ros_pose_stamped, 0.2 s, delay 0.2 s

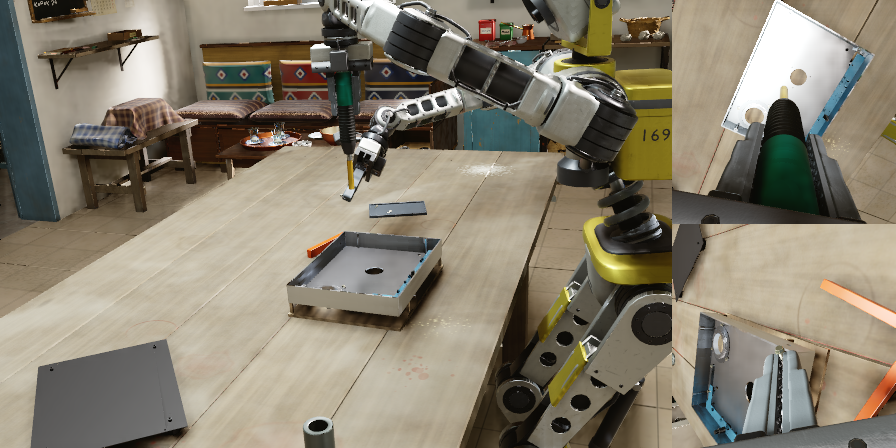R 510 -203 132, 36 69 -63, 22 -72 -66, 2. L 471 -22 366, 0 0 -100, -100 0 0, 31. Base. Camera 238 1359 647, 18 -92 -34, -98 -16 -7
right_pose: {position: {x: 0.5098, y: -0.2031, z: 0.1323}, orientation: {x: -0.903, y: -0.035, z: -0.211, w: 0.372}}
right_gripper: {position: 0.0015}
left_pose: {position: {x: 0.4713, y: -0.0219, z: 0.3660}, orientation: {x: 0.708, y: -0.706, z: 0.000, w: 0.001}}
left_gripper: {position: 0.0312}
base: {forward: 0.0000, left: 0.0000, turn_left: 0.000}

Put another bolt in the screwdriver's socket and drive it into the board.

right_pose: {position: {x: 0.5043, y: -0.1673, z: 0.1395}, orientation: {x: -0.863, y: -0.158, z: -0.291, w: 0.380}}
right_gripper: {position: 0.0000}
left_pose: {position: {x: 0.4710, y: -0.0219, z: 0.3671}, orientation: {x: 0.708, y: -0.706, z: 0.000, w: 0.001}}
left_gripper: {position: 0.0000}
base: {forward: 0.0000, left: 0.0001, turn_left: 0.000}
